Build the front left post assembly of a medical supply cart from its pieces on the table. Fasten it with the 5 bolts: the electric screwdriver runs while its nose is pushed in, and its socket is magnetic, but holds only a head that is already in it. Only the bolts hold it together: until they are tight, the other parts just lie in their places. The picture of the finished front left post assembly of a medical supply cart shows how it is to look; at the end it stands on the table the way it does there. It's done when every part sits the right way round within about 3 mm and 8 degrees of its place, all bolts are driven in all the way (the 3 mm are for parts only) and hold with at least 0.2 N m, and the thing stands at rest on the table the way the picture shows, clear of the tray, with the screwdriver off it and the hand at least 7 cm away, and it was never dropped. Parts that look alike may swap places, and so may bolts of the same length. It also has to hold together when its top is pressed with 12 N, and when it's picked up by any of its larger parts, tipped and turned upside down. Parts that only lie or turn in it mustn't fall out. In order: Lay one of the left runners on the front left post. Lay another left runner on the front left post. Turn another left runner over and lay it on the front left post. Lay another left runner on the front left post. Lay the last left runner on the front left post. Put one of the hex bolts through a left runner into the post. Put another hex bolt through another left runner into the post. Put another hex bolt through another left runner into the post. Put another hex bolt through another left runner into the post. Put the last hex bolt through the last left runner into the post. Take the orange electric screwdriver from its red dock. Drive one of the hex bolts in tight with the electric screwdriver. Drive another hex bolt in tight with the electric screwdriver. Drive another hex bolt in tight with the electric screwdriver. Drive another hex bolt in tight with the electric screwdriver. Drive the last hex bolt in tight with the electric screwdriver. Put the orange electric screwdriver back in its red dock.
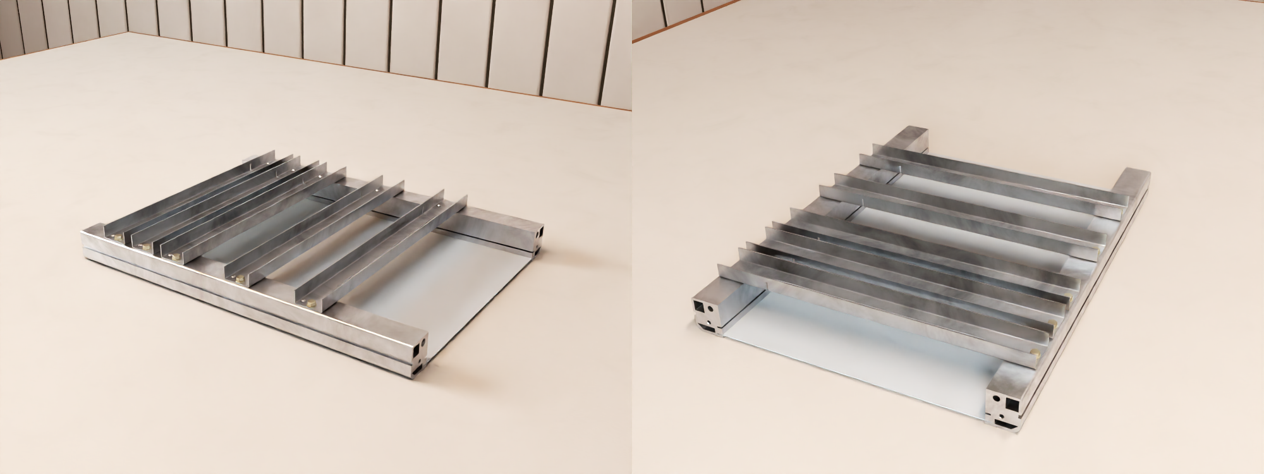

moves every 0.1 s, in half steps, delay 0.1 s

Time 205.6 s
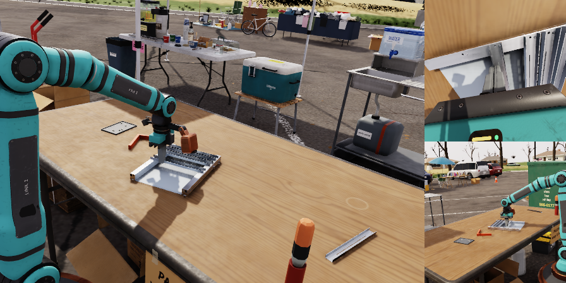C523 R465657555502600503539496592000

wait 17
R498502499500500500514
R498500499500500500509
hold
R498498499
hold
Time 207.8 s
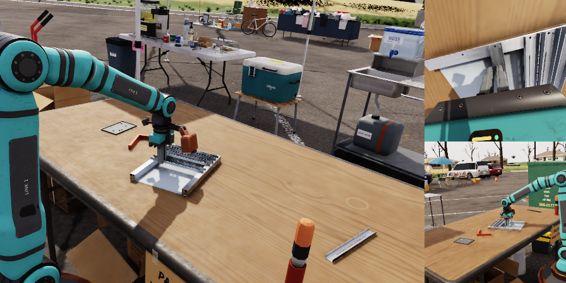C523 R464657555502600503539496592008

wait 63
R499494498
R501482498
R504462495
R512436489500498500500
R525420478500494500500
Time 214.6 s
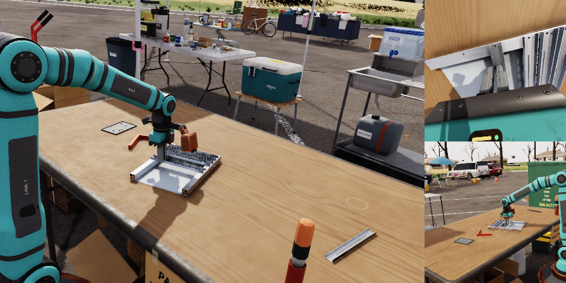C523 R465655555502600503539496592008

R550424461500490500500
R576444444500484500500
R595466428500480500500
R605484421498476499500
